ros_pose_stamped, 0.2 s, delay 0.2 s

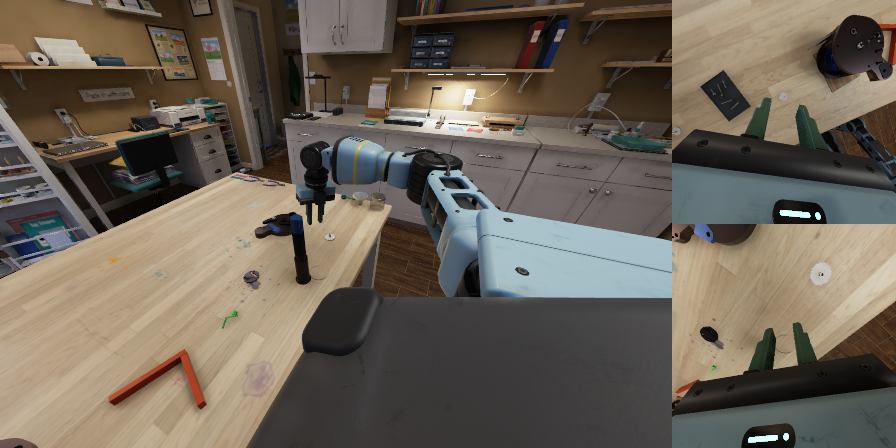R 491 -601 134, 6 5 -100, -63 -77 -8, 26. L 510 332 276, 31 -22 -93, -57 -82 0, 36. Base. Head -64 35. Camera 163 -80 537, 36 -74 -57, -90 -43 0
right_pose: {position: {x: 0.4907, y: -0.6008, z: 0.1336}, orientation: {x: -0.941, y: 0.335, z: -0.021, w: 0.035}}
right_gripper: {position: 0.0255}
left_pose: {position: {x: 0.5099, y: 0.3317, z: 0.2762}, orientation: {x: 0.936, y: -0.294, z: 0.182, w: 0.060}}
left_gripper: {position: 0.0357}
base: {forward: 0.0000, left: 0.0000, turn_left: 0.000}
head: {pan: -1.122, tilt: 0.604}

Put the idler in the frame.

right_pose: {position: {x: 0.4810, y: -0.6650, z: 0.0808}, orientation: {x: -0.887, y: 0.461, z: -0.003, w: 0.008}}
left_pose: {position: {x: 0.5100, y: 0.3316, z: 0.2761}, orientation: {x: 0.937, y: -0.294, z: 0.182, w: 0.060}}
base: {forward: 0.0000, left: 0.0002, turn_left: 0.000}
